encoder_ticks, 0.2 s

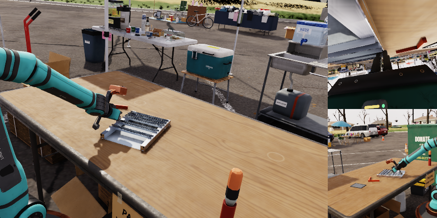R joints -11 -12 138 67 6 -71, 613 137 47, 74 25 -62, -33 94 -1, 6. Base. Camera -182 -840 659, 70 59 -40, 67 -74 8
1918,1911,3616,2809,2120,1237,6,0,0,2048

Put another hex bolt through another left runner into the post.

1917,1916,3615,2845,2117,1202,0,0,0,2048
